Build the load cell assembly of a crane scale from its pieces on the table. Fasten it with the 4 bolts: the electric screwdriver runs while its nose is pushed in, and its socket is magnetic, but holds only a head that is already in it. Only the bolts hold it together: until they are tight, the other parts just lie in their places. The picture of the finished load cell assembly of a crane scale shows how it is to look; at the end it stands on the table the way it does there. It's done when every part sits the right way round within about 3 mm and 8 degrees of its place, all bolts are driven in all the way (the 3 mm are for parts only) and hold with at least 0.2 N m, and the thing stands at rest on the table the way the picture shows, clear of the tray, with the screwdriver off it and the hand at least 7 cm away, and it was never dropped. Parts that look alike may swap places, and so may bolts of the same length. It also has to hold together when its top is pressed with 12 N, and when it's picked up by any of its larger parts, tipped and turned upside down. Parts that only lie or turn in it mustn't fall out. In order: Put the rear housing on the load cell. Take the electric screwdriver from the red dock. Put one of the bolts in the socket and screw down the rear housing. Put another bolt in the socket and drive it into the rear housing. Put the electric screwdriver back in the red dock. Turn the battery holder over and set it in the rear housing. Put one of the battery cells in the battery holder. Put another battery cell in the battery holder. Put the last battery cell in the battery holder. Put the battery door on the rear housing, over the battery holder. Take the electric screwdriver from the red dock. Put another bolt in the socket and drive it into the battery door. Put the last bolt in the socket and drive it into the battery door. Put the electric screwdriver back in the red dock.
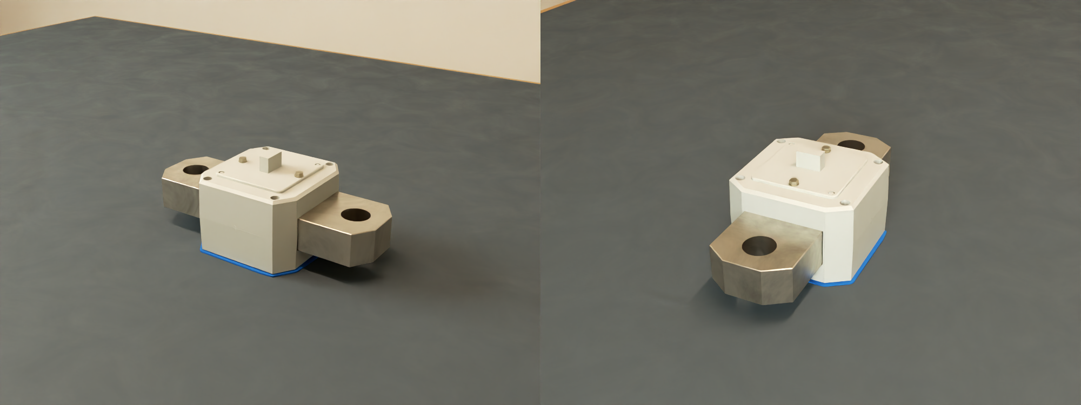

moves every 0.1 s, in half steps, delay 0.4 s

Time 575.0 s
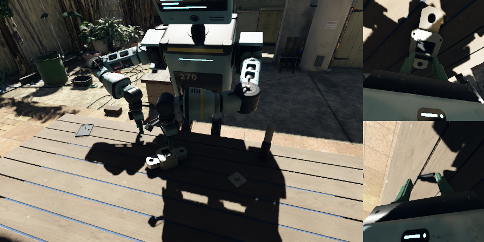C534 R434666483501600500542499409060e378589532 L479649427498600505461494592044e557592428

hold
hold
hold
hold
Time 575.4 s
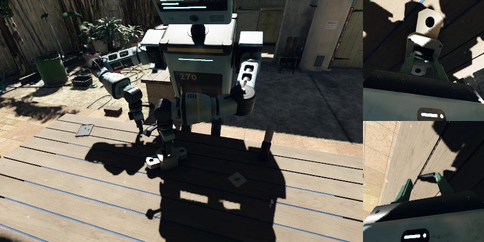C534 R434666483501600500542499409060e378589532 L477655428498600505462495592044e555595429

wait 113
L498504499
L495508497501502502500
L495510497
L497508497
L499506498498500501500
L501504498
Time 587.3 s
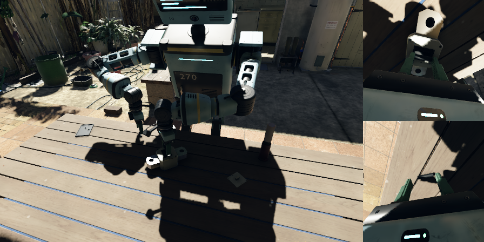C534 R434666483501600500542499409060e378589532 L476655427498600505462495592044e555595429

hold
L501500498
L501500498
L501502498498500499500
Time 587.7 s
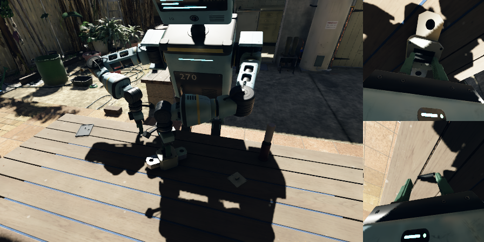C534 R434666483501600500542499409060e378589532 L476657427497600504462495592044e554595430

L501506498
L501508498497500497500
L500510500495500497500
L500512500495500497500
L500510500496500499500
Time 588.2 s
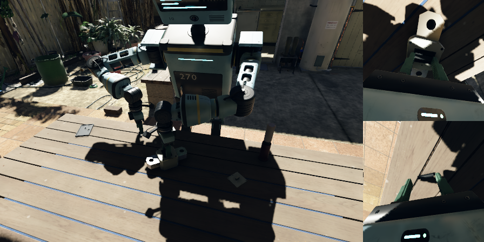C534 R434666483501600499542499409060e378589532 L476657427497600504462496593044e554595430

hold
hold
hold
hold
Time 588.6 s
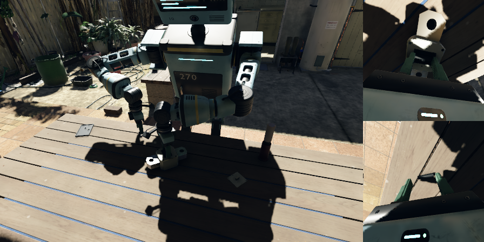C534 R434667483501600500542499409060e378589532 L476659427499600501462499593044e553596430

hold
hold
hold
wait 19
L502502499
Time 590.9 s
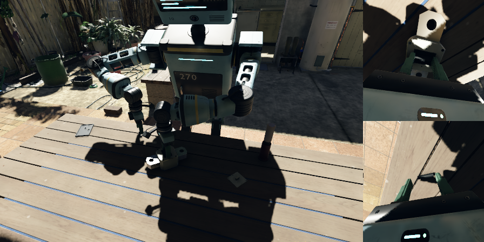C534 R434666483501600500542499409060e378589532 L476659427499600500462500593044e553595430

hold
L502500501
hold
hold
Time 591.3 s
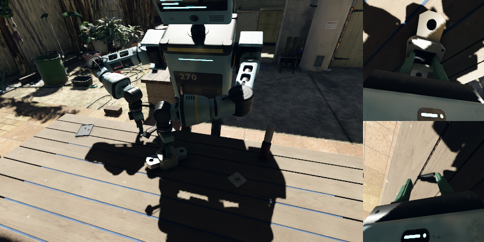C534 R434666483501600499542499409060e378589532 L476659427499600500462500593044e553595430

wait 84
L500500500500500500514
L500500500500500500508
hold
hold
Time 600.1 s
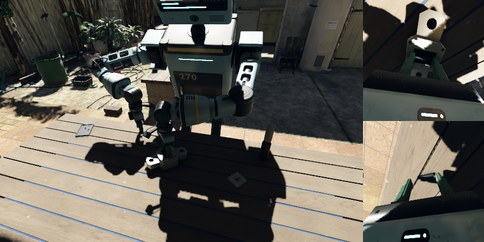C534 R434666483501600500542499409060e378589532 L476659427499600500462500593044e554596430

L500498500
L500482500
L500464500
L499458498
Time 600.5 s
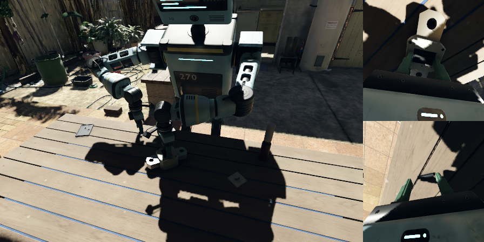C534 R434666483501600500542499409060e378589532 L476659427499600500462500593052e554596430

L499464498
L500480500
L500492500
hold
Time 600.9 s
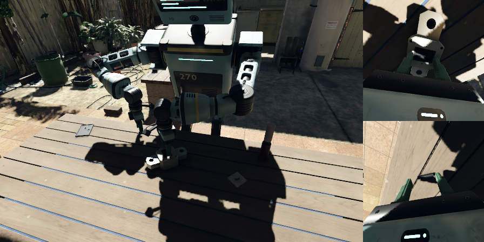C534 R434666483501600500542499409060e378589532 L476655427499600500462500593052e554594429

hold
hold
hold
hold
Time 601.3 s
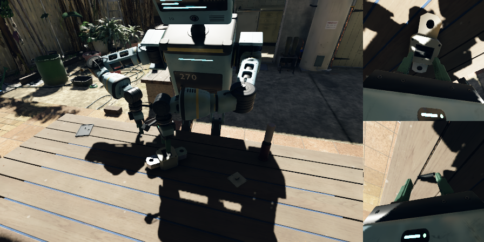C534 R434666483501600500542499409060e378589532 L476650427499600500462500593052e554591429

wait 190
R500502500503500495500
R498506499508500485500
R497508497513500471503
R494510495519500459500
R494512493521500452495
R495510491518502455500
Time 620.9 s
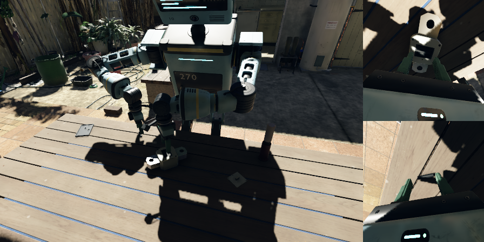C534 R435667483504600501542499409060e378589532 L476650427499600500462500593052e554591429

R498510494515502464500
R503512497508500479500
R506512500504500491500
hold
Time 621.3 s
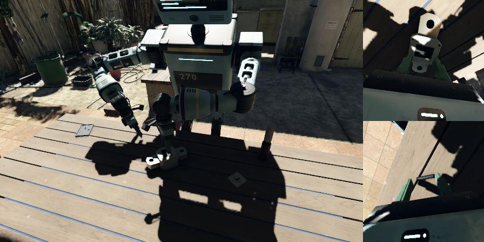C534 R433669482537591516541499409057e378589535 L476650427499600500462500593052e554591429

hold
hold
hold
hold
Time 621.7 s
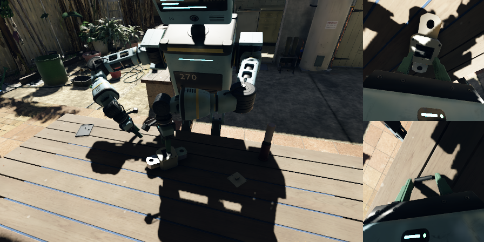C534 R434671482546586520541499409057e378590534 L476650427499600500462500593052e554591429

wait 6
R500502500502500499460
R500502500502500499460
R500500500500500500460
R500500500500500500490
R500500500500500500490
R500500500500500500490
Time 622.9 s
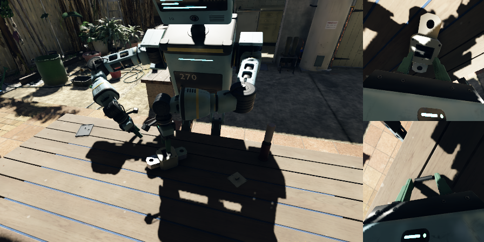C534 R434672482546586520541499409049e378590533 L476650427499600500462500593052e554591429

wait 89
R503486497 L508494498500500500504
R510462491 L523486493500498500500
R517438480501504502500 L547486482500496500500
R527422471499512502500 L573500472502496499500
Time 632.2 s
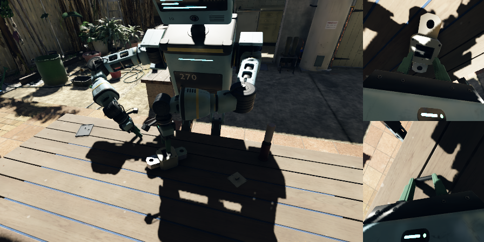C534 R434672482546586520541500409043e378590533 L476650427499600500462500593052e554591429

R534428465499528504500e498476492 L592510467502494499504
R534452461500546506500 L597516468499494498500
R533472457500558508500 L596516466499494498504
R531486458501562510500 L596518464502494499500
